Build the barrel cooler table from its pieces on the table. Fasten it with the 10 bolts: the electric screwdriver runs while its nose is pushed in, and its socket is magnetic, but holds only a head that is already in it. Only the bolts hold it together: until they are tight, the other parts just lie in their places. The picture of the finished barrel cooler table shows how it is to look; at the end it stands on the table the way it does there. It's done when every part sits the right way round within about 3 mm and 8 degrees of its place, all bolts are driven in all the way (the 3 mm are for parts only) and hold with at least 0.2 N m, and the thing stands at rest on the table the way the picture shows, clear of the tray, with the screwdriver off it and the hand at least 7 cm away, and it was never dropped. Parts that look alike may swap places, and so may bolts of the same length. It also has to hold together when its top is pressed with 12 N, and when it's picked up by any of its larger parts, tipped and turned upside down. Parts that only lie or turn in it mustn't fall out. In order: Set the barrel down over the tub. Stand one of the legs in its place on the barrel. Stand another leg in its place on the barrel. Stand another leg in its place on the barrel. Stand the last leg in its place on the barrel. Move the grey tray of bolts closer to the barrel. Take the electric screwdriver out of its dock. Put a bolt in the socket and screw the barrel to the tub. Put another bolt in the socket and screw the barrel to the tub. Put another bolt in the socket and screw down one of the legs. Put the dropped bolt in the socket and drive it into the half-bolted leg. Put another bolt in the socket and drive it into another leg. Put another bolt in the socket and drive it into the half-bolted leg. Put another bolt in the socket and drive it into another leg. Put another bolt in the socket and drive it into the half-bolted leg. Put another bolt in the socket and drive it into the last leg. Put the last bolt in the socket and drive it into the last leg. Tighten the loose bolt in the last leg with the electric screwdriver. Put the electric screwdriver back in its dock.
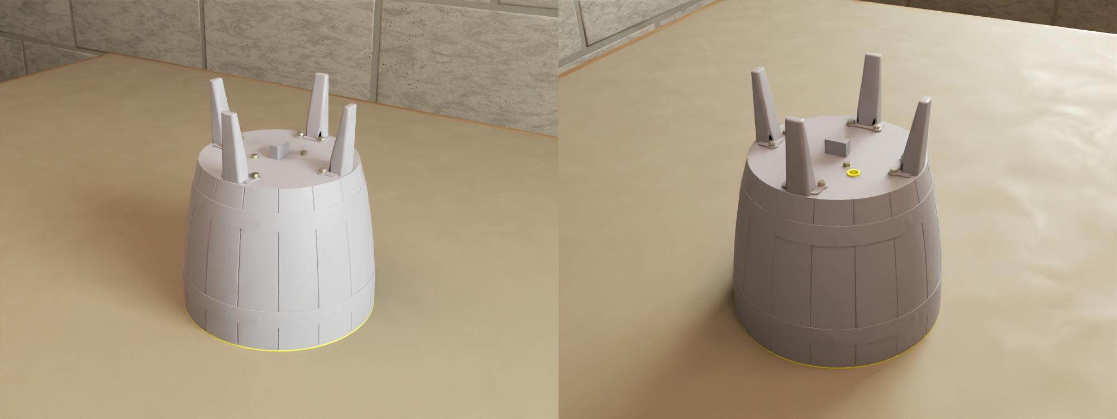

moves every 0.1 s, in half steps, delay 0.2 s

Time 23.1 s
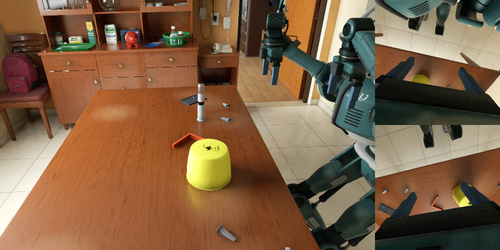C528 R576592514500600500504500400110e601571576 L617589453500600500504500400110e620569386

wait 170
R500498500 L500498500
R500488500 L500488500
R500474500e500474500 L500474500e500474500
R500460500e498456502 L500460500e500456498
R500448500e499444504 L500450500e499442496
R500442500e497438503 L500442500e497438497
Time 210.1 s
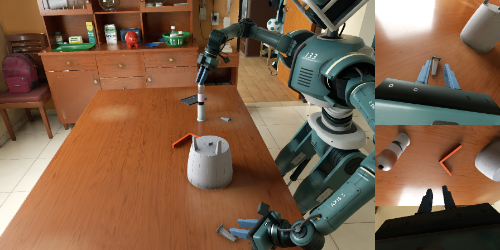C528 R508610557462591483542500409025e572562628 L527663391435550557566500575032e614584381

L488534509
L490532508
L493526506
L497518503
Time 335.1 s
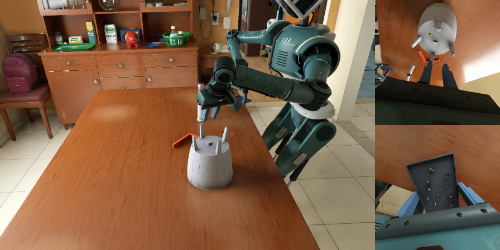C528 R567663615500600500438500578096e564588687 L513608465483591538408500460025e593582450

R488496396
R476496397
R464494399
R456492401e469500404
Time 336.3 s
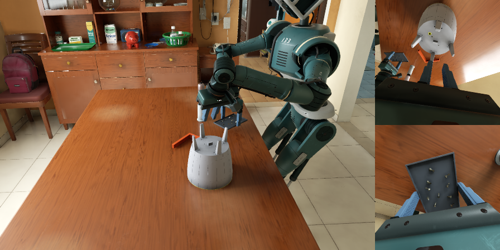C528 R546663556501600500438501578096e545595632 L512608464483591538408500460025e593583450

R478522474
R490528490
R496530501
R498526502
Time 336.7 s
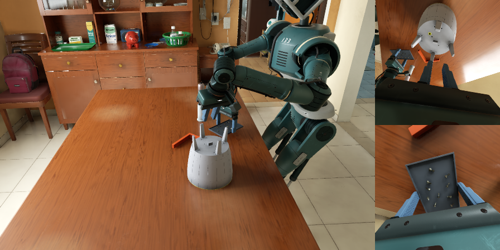C528 R540667547501600500438501578096e547597621 L512609464483591538408500460025e593583450

R500520502
R498510500
hold
hold
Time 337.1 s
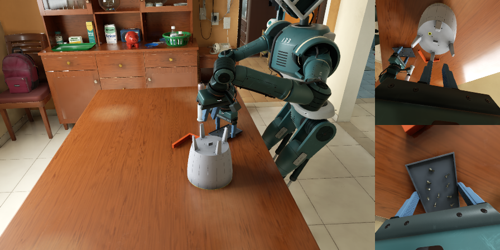C528 R539674547500600499438501578096e548601620 L512608464483591539408500460025e593583450

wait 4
R500496500
hold
R502498500
R502498500
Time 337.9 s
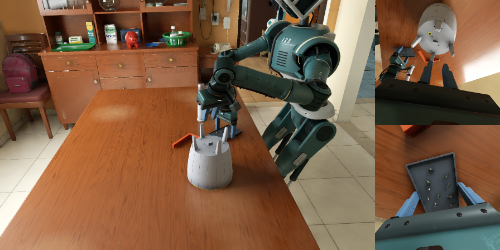C528 R539674548500600499438501578096e548601620 L512608464483591539408500460025e593583450

R500498500
R498498500
R500498500
R500498498
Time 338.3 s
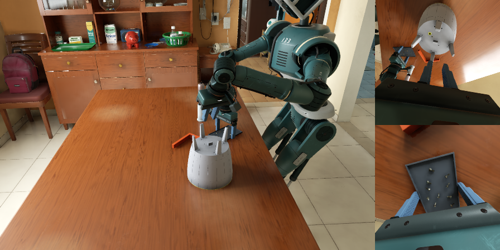C528 R539675548500600499438501578096e548601620 L512608464483591539408500460025e593583450

R502500500
R500494500
hold
hold
hold
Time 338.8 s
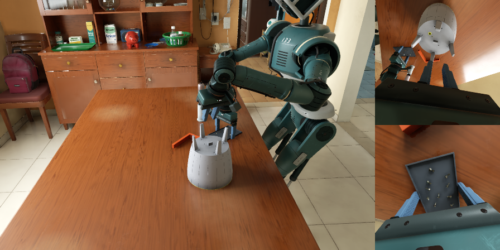C528 R539675547500600499438501578096e548601620 L512609464483591539408500460025e593583450

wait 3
R500500500500500500514
R502500500500500500512
R502500500
hold
hold
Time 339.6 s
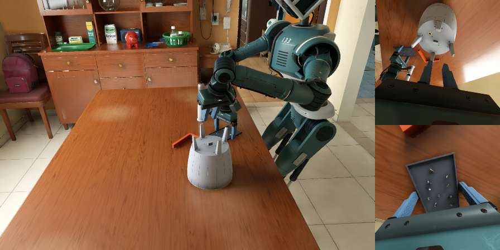C528 R539675547500600499438501578108e548601620 L513608464483591539408500460025e593582450

hold
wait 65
R500498500
R498488500
R498474500 L500500502500500500540
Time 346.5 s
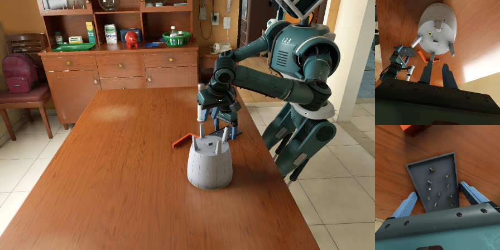C528 R539675547500600499438501578108e548601620 L513608464483591539408500460025e593583450

R501456504 L501500512498506498540
R502440510 L502502526496512499540
R501422522 L503502553489524498537
R498412539 L504502575485532497500
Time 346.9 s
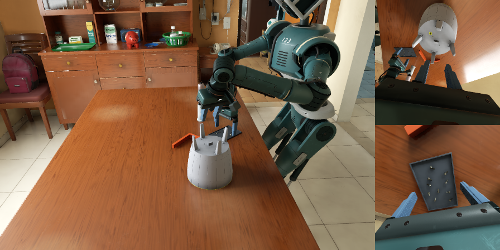C528 R539668548500600499438501578108e547599621 L513608466484591538407500462042e592583450

R498406547 L502500594483540496500
R494406550 L501500602481544496500
R495406552 L502502606479546498500
R496410558 L502502606480546500500e446490534
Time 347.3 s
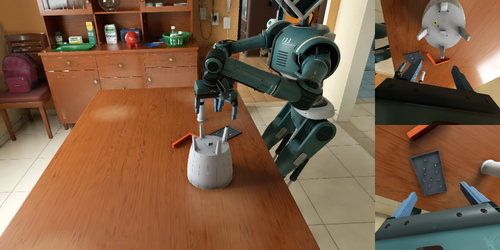C528 R539647557500600499438501578108e543587633 L513609485496596529400499490075e584583455

R498416566 L502504604480546502500e448478536
R498424574 L501504602480546502500e451470537
R496438585 L501504602480546504500e452464541
R498454597e519480588 L499506602481546506500e449468548
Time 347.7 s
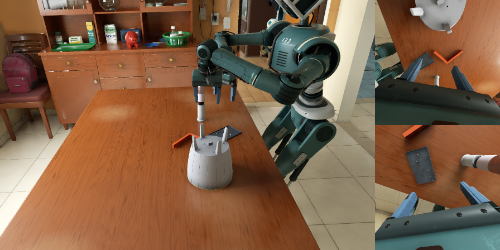C528 R538631569500600499438501578108e543580642 L514609504502599516402499520075e576581460

R496468603 L496504605485546507500
R494486608 L498508605489546506500e449480560
R497492609e544500599 L498504605495546505500e454474563
R501494610 L498500605498546502500
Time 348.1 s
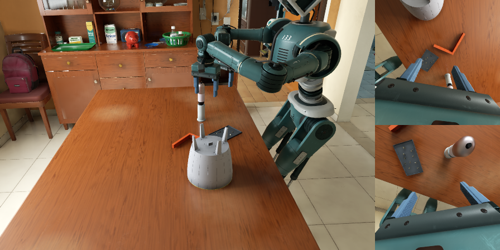C528 R538622589500600499438501578108e547574661 L514611526501600502414499552075e565575471

R501500610 L498502605500546500500
R497500609502500500500 L498500607500546500500
R495500611 L498502607500546500500
R496498613e576506576 L499504609500546500500
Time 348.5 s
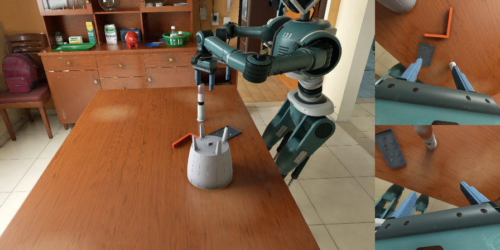C528 R538621612500600499438501578108e558574682 L514611548500600500437500577075e555571485

R495500611 L496506605502546502500e476496587
R493502608e578508557 L498506603502544502500
R492498606 L498500595502540500500e487490585
R492494606e572492542 L500500586500536500500
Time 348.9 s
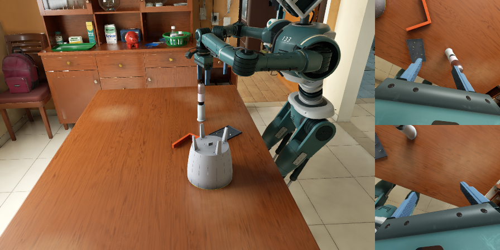C528 R537621639500600499438501578108e578577701 L513612574500600500470500595075e548570508

R494488606 L499506570500530500500
R493472602 L496498556502524502500
R497472593 L500502537502516500500
R499472582 L499498523500508500500
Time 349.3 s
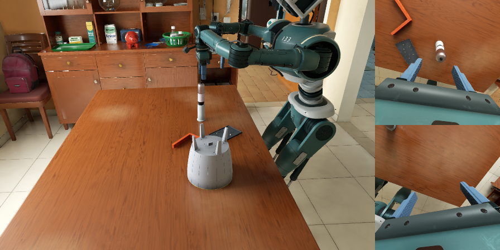C528 R535619658500600499438501578108e590576707 L513612588500600500490500600075e547569520

R498474566
R497476552 L500500502500502502500
R497484533
R498490519
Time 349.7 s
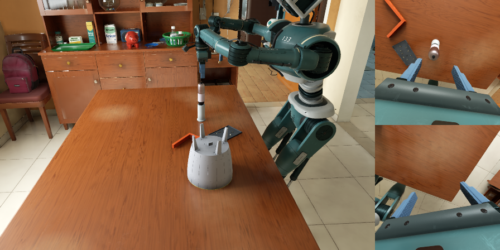C528 R535613674500600499438501578108e599574710 L513612592500600500496500600075e547569526

R500496508
hold
hold
hold
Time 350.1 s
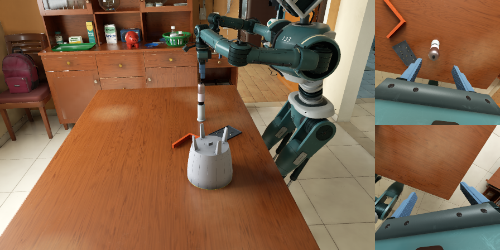C528 R535611678500600500438500578108e601574710 L513612592500600501497499600075e547569525

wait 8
L500500500500500500481
L498506498
L496516493
L495530487
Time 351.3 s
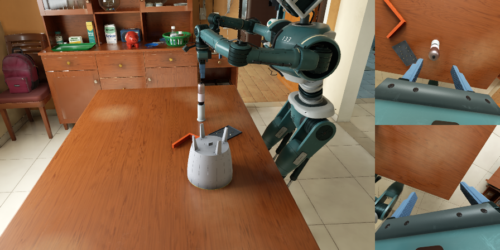C528 R535611678500600500438500578108e601574710 L513612592500600501497499600065e547569525

L495544485
L496556489
L499564494
L502564498
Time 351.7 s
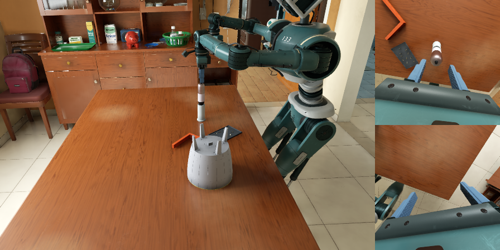C528 R535611678500600500438500578108e601574710 L512621589500600501497499600056e546573523

L502562500
L500552500
L500542500
L500530502
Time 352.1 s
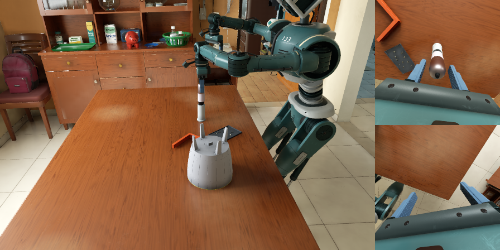C528 R535611678500600500438500578108e601574710 L512633589500600501497499600056e547579522

L500520500
L500512500
hold
hold
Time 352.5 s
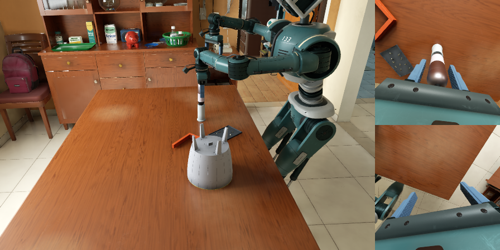C528 R535611678500600500438500578108e601574710 L512639589500600501497499600056e547582522

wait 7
L500500500500500500460
L500500500500500500460
L500500500500500500460
L500500500500500500460
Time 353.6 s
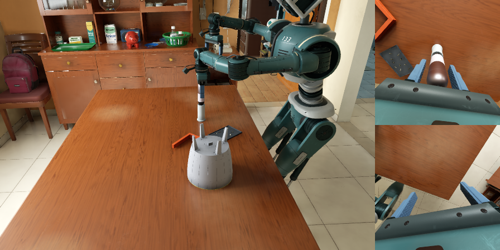C528 R535611678500600500438500578108e601574710 L512639589500600501497499600049e547582522

L500500502500500500464
L500500502
hold
hold
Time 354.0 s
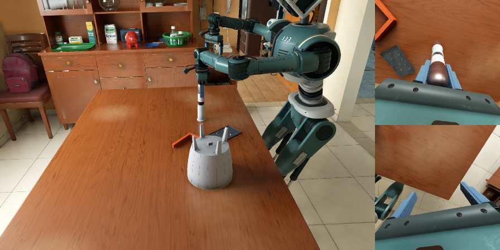C528 R535611678500600500438500578108e601574710 L512639589500600500496500600036e547582522

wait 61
L500498502
L500488502
L500474502
L500452502
L500432498
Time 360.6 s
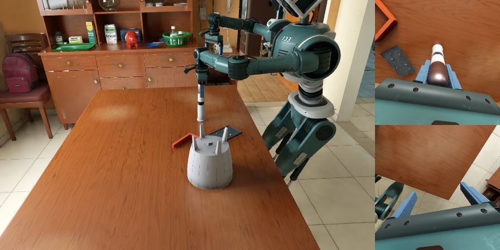C528 R535611678500600500438500578108e601574710 L512638589500600500497500600036e547582522

L498414498
L498404498
L500398498
L503402487
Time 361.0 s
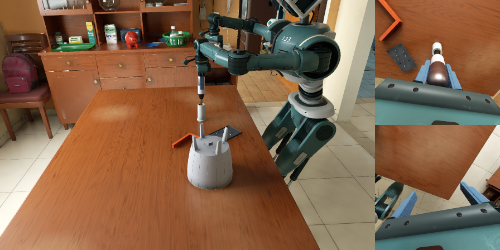C528 R535611678500600500438500578108e601574710 L512623589500600501497499600036e546573522

R500500500 L507422456
L504442425
L503454409e511466420
L505456407e519460418
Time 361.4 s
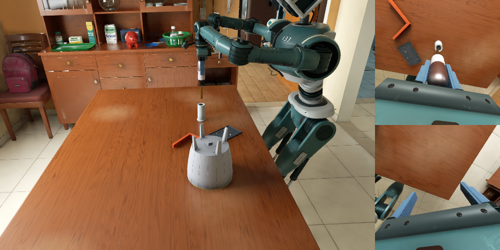C528 R535611678500600500438500578108e601574710 L513606586500600501497499600036e547566520

L506456405e526456419
L506456403
L504454403e533460427
L506456405e539462432
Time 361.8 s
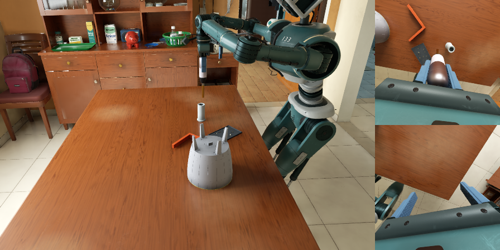C528 R535611678500600500438500578108e601574710 L513596563500600501496499600036e552557498

L505456409
L504460413e540468448
L501462420
L501464430
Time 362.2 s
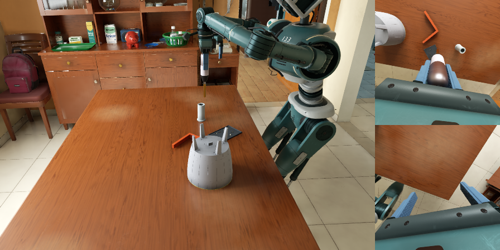C528 R535611678500600500438500578108e601574710 L514587544500600501497499600036e560550485

L500470445498500498500e525480474
L499476457e523474483
L500484473
L501492485
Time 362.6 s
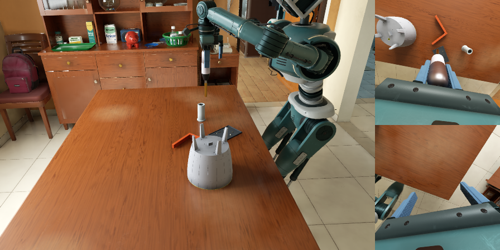C528 R535611678500600500438500578108e601574710 L514581531500600500497500600036e565547479

L501496494
hold
hold
hold
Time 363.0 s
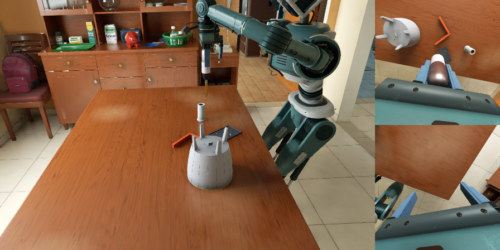C528 R535611678500600500438500578108e601574710 L514579527501600500497500600036e567545478

L500498500
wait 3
B500501500
B500504500
B500508500
B500512500
B500516500
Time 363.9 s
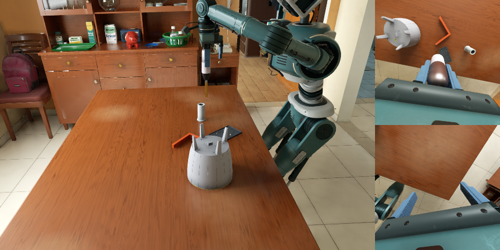C528 R535611677500600500438500578108e601574710 L514579526501600500497500600036e567545477

B500521500
B500524500
B500528500
B500530500
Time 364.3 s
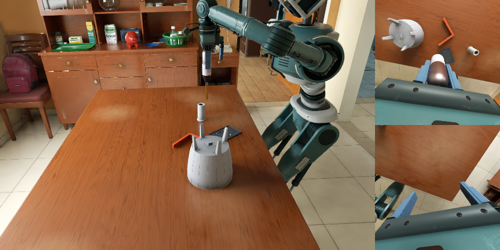C528 R535611668500600500438500578108e601574701 L515580517501600500497500600036e567545468

B500533500
B500535500
B500537500
B500538500
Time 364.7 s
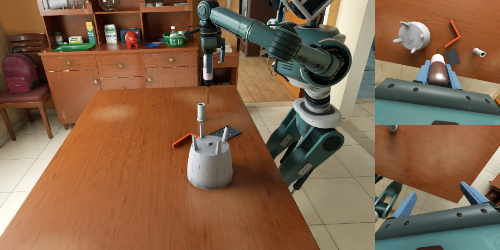C528 R535611657500600500438500578108e601574691 L515579506501600500497500600036e567545458

B500539500
B500539500
B500539500
B500539500
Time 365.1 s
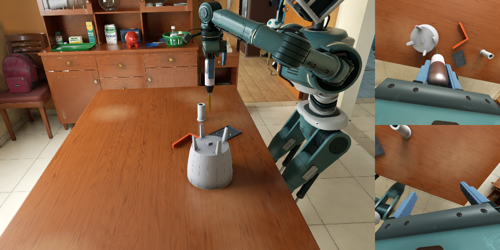C528 R536611638500600500438500578108e602574671 L516580487501600500497500600036e568545438

B500538500
B500536500
B500534500
B500532500
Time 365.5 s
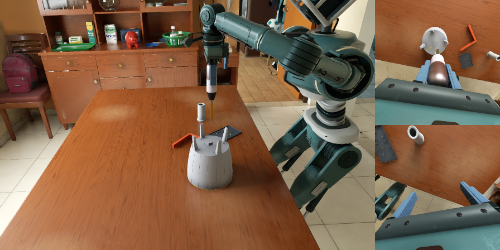C528 R536611624500600500438500578108e602574659 L516580473501600500496500600036e568545426

B500529500
B500526500
B500522499
B500518500
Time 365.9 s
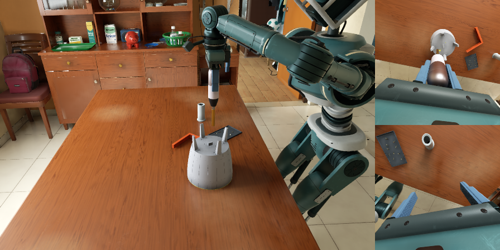C528 R537611611500600500438500578108e603574645 L517580460501600500496500600036e569545412

B500514500
B500511500
B500507500
hold
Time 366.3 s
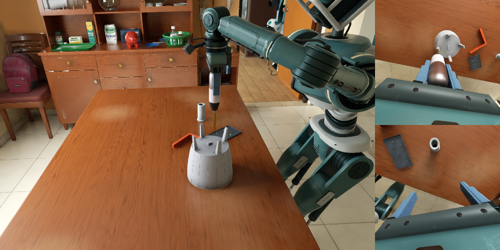C528 R537611604500600500438500578108e603574637 L517580453501600500497500600036e569545404

hold
hold
hold
hold
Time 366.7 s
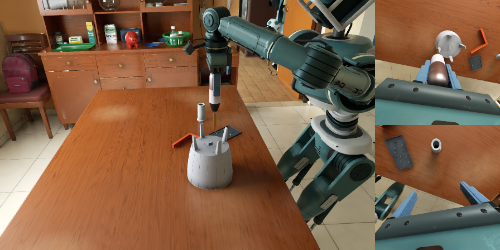C528 R537611603500600500438500578108e603574635 L517580452501600500497500600036e569545402

hold
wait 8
L499496506500504500500
L499494515500510500500
L498492531500520500500
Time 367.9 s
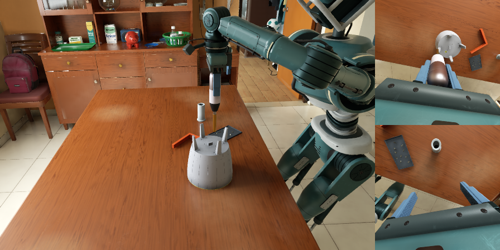C528 R537611603500600500438500578108e603574635 L517580452501600500497500600036e569545402

L495488552500534500500e483482536
L494486567500544500500e482474549
L494486569500546502500
L495500554502536500500
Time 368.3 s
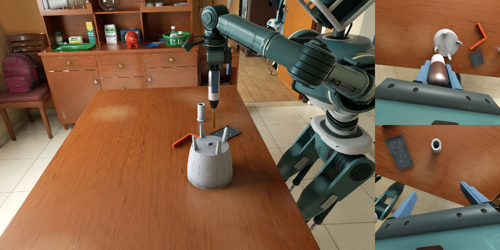C528 R537611603500600500438500578108e603574635 L516578458501600500511500599036e567544407

L498518529502518500500
L500530508
L500524500
L500512500
